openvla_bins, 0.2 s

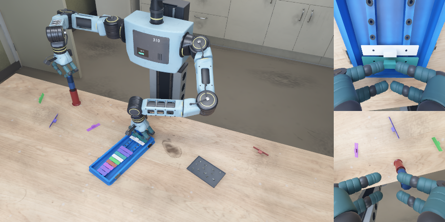R -493 -175 1304, -2 75 66, -81 -41 43, 23, tips 19 -20 109, 19 19 109, -19 20 109, -19 -19 109. L -119 122 1308, 8 65 76, -80 -41 43, 13, tips 19 15 108, 19 -14 108, -19 -9 105, -19 9 105. Base. Camera 987, 3 -74 -67

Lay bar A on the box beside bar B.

128 128 128 128 128 128 54 128 128 128 128 128 128 128 128 128 128 128 128 128 129 129 128 128 128 1 128 128 128 128 128 128 128 128 128 128 128 128 128 128 128
